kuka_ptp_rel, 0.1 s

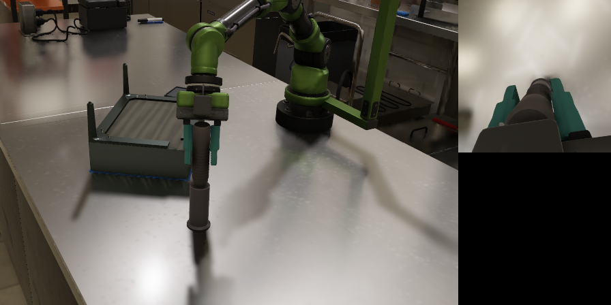R joints -29 49 -4 56 3 65 -59, 543 339 155, 22 38 -90, 86 -50 0, 37. Camera 977 1098 604, -49 -75 -44, -85 52 5

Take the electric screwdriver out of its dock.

PTP_REL {A1 0.00, A2 -0.18, A3 -0.12, A4 -0.93, A5 -0.55, A6 1.31, A7 -0.08}
GRIP(27.1)
